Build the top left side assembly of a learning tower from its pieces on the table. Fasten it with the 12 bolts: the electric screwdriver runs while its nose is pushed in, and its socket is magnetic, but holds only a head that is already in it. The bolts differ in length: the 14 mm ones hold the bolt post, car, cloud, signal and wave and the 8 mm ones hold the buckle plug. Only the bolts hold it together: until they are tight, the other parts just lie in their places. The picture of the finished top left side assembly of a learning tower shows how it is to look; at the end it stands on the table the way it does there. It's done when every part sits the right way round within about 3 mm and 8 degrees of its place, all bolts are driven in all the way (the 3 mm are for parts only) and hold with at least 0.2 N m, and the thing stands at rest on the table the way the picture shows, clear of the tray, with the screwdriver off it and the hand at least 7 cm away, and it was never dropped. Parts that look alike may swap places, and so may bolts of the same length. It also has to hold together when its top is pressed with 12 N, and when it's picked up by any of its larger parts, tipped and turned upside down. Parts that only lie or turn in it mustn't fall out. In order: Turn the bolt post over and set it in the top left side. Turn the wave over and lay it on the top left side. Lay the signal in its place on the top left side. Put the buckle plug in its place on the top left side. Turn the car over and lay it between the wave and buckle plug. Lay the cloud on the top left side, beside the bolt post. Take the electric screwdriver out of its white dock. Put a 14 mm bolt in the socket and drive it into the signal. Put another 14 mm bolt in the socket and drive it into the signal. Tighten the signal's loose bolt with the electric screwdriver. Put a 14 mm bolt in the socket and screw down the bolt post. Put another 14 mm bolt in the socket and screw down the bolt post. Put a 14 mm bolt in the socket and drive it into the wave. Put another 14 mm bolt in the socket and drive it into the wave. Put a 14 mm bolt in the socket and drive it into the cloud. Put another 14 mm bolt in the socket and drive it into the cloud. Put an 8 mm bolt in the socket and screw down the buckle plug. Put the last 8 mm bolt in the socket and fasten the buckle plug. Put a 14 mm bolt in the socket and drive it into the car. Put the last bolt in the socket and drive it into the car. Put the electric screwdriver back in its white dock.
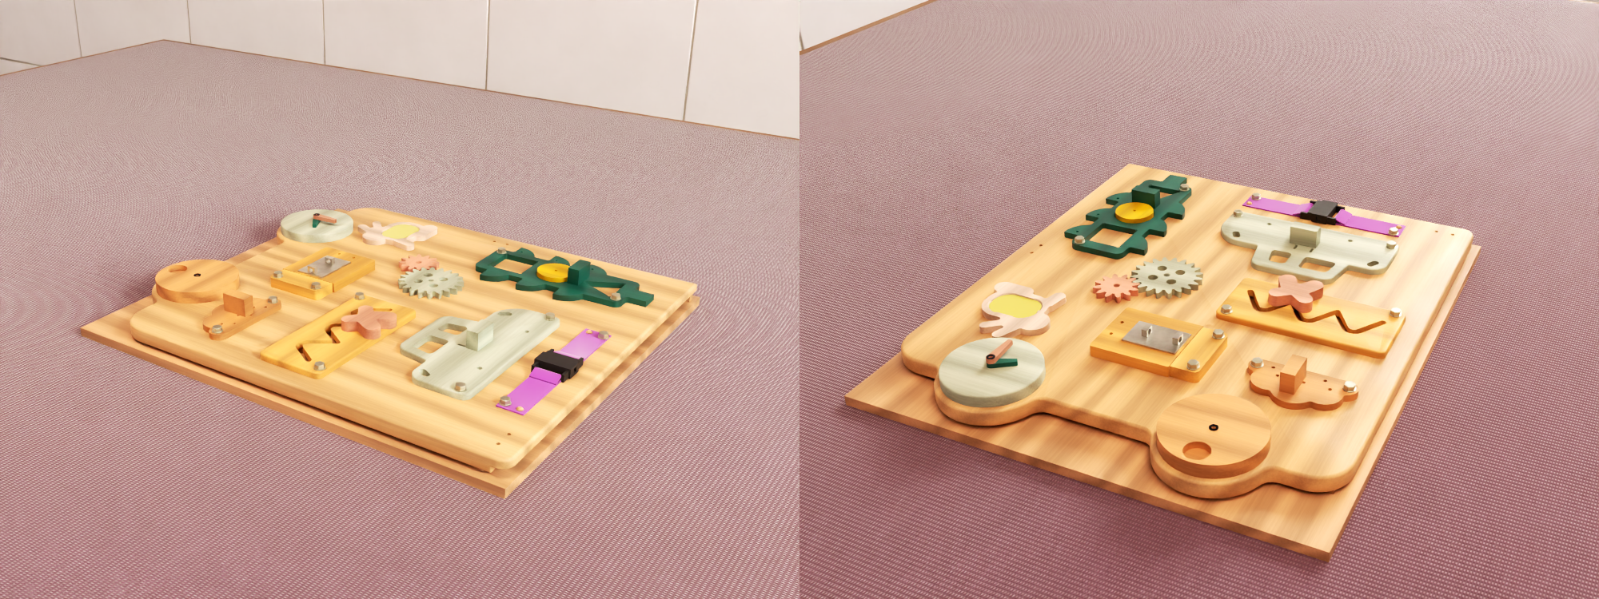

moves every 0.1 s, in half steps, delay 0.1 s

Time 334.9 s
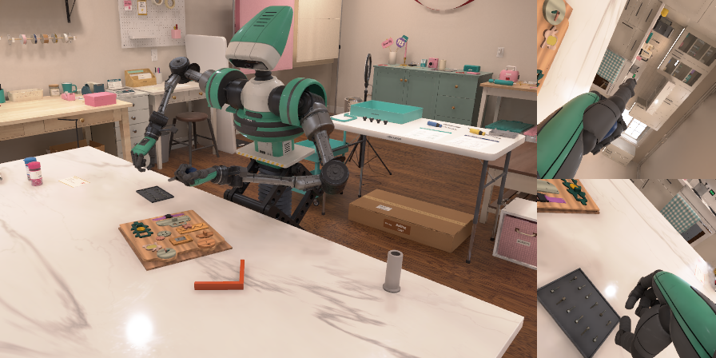C520 R377659703500600500448500414003t517534606i518560608m506543574r490540566l479539560e400568798 L431613602434426486549444567000t566405579i522459578m505460577r489463574l471454575e556635627

hold
hold
hold
Lr500499495
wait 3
Ll500501498
hold
hold
R502500499500498500500
R504504498500490500500 Lr500499495
R510512497498480501500
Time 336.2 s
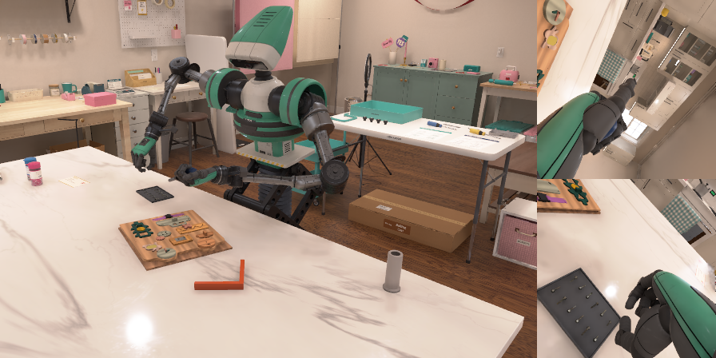C520 R377659703500600500450500414003t517534606i518560608m506543574r490540566l479539560e400568798 L431613602434427486549444567000t566405579i521460577m505461577r489464574l471455575e556634627

R515522495497464499500
R519528493497452499500
R519526493496452500500
R516524492496456502500e483502479
R514526493496456502500
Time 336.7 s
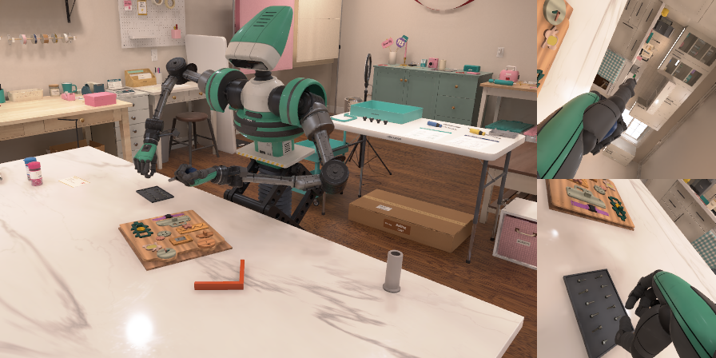C520 R381665701501600497484497401003t517534606i518560608m506543574r490540566l479539560e397569795 L431613602433427486549444567000t566405579i521460577m505461577r489464574l471455575e556634627

R516530492496452500500
R518526491496452500500
R516518492496462500500
R511512495498476501500
hold
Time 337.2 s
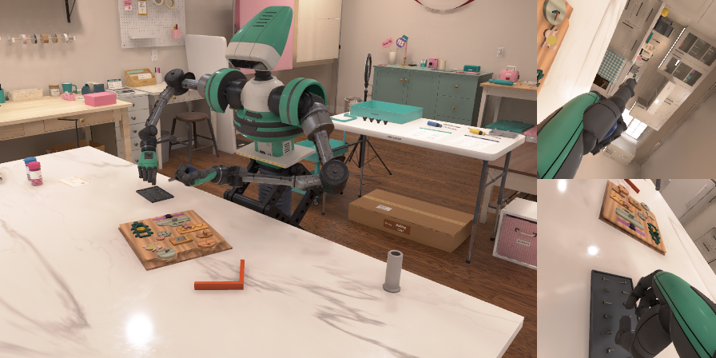C520 R385672699502600494522494403003t517534606i518560608m506543574r490540566l479539560e395581794 L431613602433427486549444567000t566405579i521460577m505461577r489464574l471455575e556634627

hold
hold
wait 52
R503504501
R504510500
R505518502
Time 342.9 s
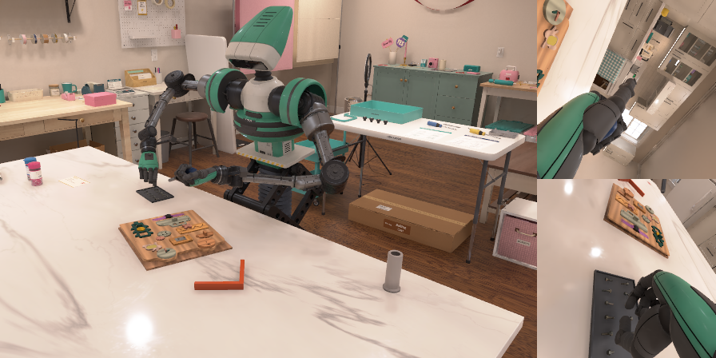C520 R386672699502600495524494403003t517534606i518560608m506543574r490540566l479539560e395583794 L431613602434427486549444567000t566405579i521460577m505461577r489464574l471455575e556634627

R508524503500502500500
R507526501
R505522502
R503518501
R501514502
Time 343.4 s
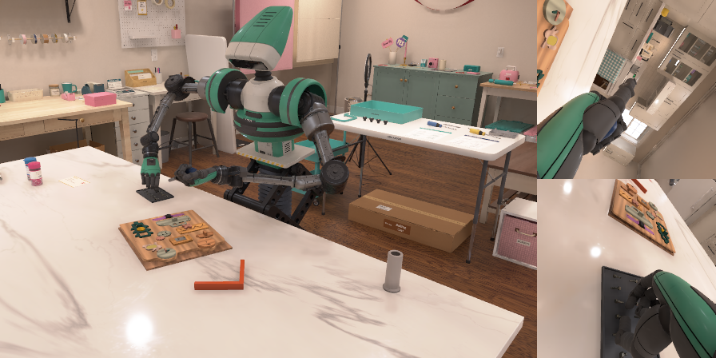C520 R387678699502600495523494403003t517534606i518560608m506543574r490540566l479539560e395588794 L431613602433427486549444567000t566405579i521460577m505461577r489464574l471455575e556634627

R501508502
R500504500
R500502500
hold
hold
